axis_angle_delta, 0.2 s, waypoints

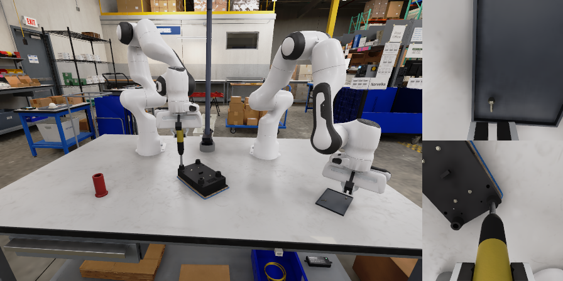R 350 -95 215, 0 0 -100, 18 -98 0, 30. L 475 604 38, 0 0 -100, -60 -80 0, 7. Camera 1169 94 487, -94 -6 -34, -6 100 1

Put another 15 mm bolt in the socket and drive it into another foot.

right position: -0.1 -0.1 -0.5; rotation: 0.07 -0.96 0.28 0.3; gripper: 0.1
left position: 0.1 0.1 -0.5; gripper: 0.9
